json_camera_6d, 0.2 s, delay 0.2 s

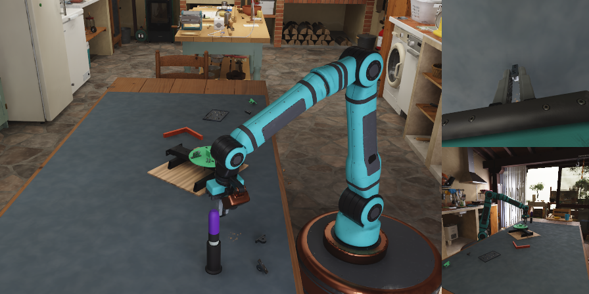R 5 204 1434, -7 84 54, 87 -21 44, 12. Base. Camera 846, 1 -90 -43
{"arm": {"position": [0.005, 0.204, 1.434], "rotation": [-0.480, -0.503, 0.718, 0.874, -0.206, 0.440], "gripper": 0.012}, "base": [0.000, 0.000, 0.000]}

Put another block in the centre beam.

{"arm": {"position": [0.002, 0.203, 1.437], "rotation": [-0.441, 0.059, 0.896, 0.873, -0.205, 0.443], "gripper": 0.010}, "base": [0.000, 0.000, 0.000]}
